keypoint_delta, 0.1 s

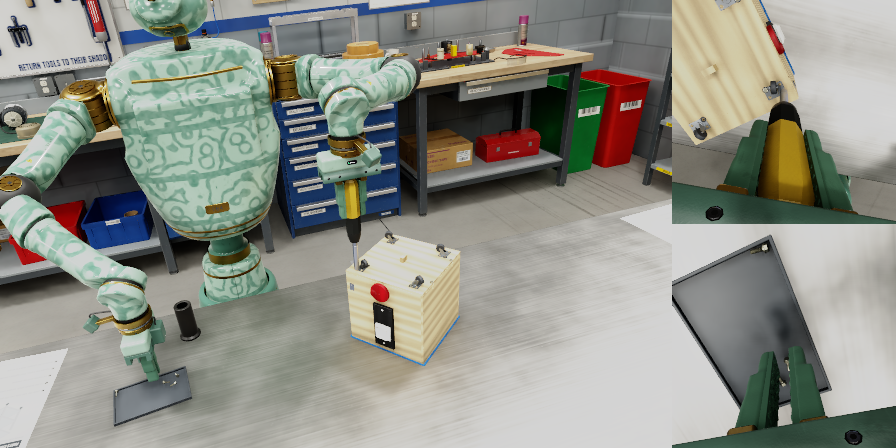R -440 689 739, 0 100 0, -23 0 97, 10. L -6 413 851, -1 100 1, -96 0 -26, 28. Base. Camera 730, -4 46 89, 100 9 0

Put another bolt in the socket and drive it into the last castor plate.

R508511503497501499501501500 L500504500527501507474500493 B500500500
